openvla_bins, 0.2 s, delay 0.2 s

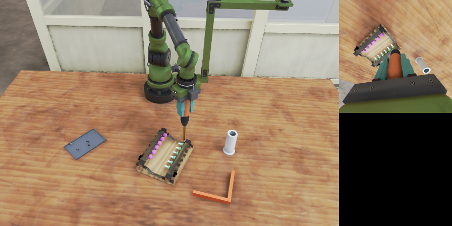R 58 -10 1029, 0 74 68, 80 -41 44, 32. Camera 884, 0 -74 -68

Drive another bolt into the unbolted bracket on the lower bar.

128 129 129 128 128 128 42
